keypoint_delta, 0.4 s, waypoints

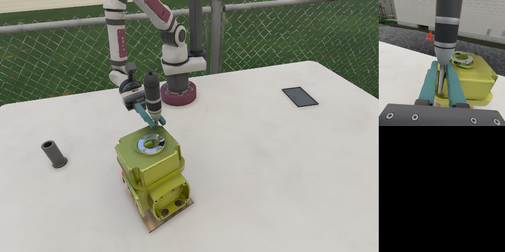R -98 355 428, 56 14 -81, -82 0 -57, 17. Camera 561, -2 65 76, 100 4 0

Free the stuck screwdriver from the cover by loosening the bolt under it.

R530500515441500458431500478
